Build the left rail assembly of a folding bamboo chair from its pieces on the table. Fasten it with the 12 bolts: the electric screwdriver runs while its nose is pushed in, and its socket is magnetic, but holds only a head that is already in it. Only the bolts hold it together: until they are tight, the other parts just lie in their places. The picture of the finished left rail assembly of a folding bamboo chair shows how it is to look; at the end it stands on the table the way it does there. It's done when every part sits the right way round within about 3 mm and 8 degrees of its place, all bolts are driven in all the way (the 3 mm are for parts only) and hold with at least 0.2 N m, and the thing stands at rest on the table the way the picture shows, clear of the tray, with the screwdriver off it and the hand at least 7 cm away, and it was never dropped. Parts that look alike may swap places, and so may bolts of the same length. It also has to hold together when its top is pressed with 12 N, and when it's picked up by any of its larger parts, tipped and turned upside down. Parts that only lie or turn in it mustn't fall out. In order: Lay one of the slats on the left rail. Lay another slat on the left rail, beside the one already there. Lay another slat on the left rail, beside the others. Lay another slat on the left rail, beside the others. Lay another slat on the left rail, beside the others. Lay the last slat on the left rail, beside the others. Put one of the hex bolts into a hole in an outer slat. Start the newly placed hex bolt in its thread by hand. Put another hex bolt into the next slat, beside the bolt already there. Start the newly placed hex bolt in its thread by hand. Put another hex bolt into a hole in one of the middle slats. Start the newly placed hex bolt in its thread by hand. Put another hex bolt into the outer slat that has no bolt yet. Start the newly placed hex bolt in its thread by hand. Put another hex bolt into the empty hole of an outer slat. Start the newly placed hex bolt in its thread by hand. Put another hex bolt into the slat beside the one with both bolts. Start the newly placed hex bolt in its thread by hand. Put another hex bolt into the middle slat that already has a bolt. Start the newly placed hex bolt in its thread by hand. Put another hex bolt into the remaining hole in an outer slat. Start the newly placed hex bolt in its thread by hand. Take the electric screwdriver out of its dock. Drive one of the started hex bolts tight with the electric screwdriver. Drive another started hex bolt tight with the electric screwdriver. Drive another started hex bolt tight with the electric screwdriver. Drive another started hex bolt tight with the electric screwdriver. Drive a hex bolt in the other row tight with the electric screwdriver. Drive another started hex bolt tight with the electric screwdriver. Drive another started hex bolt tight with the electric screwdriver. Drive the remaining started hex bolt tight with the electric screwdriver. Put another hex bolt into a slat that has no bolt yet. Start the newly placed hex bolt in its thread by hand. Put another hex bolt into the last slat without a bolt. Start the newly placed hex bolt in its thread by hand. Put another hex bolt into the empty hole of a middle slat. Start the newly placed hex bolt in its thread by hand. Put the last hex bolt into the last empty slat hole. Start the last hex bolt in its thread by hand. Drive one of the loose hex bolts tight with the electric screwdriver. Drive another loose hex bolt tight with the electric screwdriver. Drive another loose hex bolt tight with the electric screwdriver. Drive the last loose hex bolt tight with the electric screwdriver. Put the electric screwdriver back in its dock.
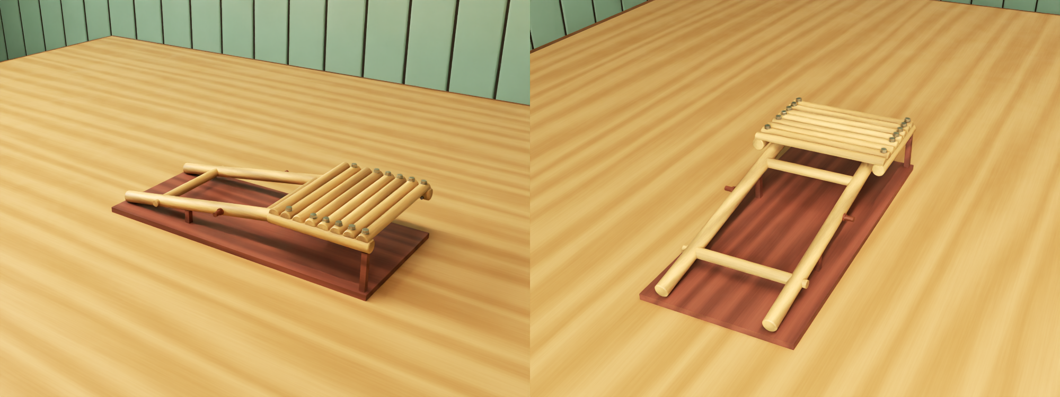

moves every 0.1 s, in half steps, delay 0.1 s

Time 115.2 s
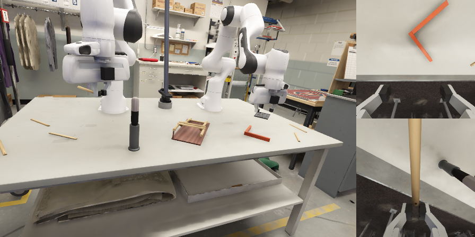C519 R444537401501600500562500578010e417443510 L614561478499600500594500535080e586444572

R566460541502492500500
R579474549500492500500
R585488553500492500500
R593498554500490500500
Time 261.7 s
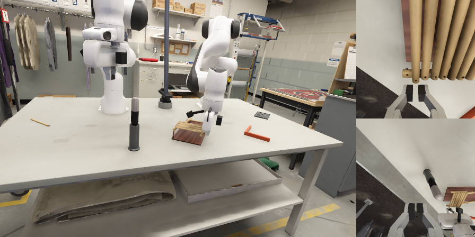C519 R446528415500600501529499596003e413438523 L543586452499600500529500596002e557466546

hold
L498500502
L496500502
L494500501
L494500501
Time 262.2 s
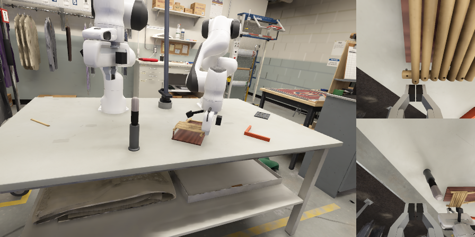C519 R446528415500600501529499596003e413438523 L542586452499600500529500596001e557466546

L494500503
hold
L496500502
L496500500
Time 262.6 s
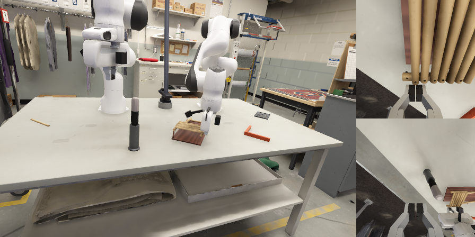C519 R446528415500600501529499596003e413438523 L541586453500600500529500596001e556466546

L496500502
L496500502
hold
hold
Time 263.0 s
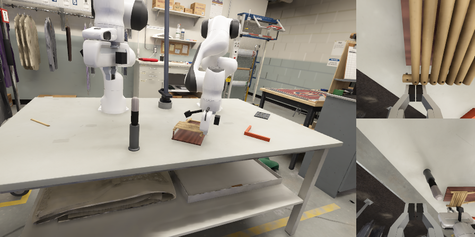C519 R446528415500600501529499596003e413438523 L540586453500600500529500596001e556466547

hold
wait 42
R498500500500500500519
R492504503 L502498500
R483510510
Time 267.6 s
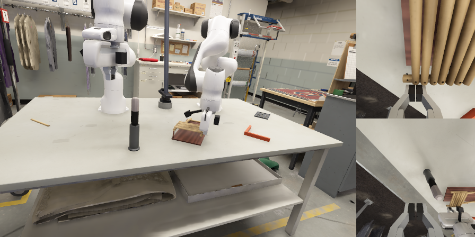C519 R445528415500600501529499596007e413438523 L540586453500600500529500596001e556466547

R470520517500502500500 L504494498
R455528523 L506488499
R438538534500504500500 L512480499
R427542542 L518474502
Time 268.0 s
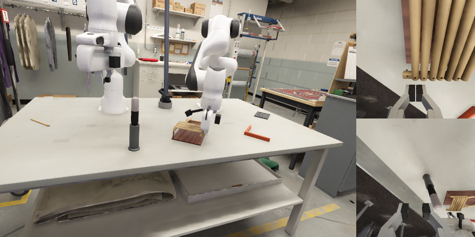C519 R438533419500600501530499596022e412437526 L541584453500600500529500596001e557465547

R421544546500504500500 L530468505
R421546546500504500500 L545466511
R419544546500504500500 L565466515
R418544548500504500500 L580470523
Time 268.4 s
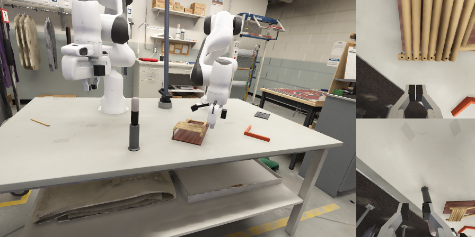C519 R422543428501600500532499595022e411436532 L549578454500600500529500596001e559461550

R418546548500504500500 L592470528
R421550546500504502500 L599470533
R421552544500506502500 L601472535
R423550544 L597476535
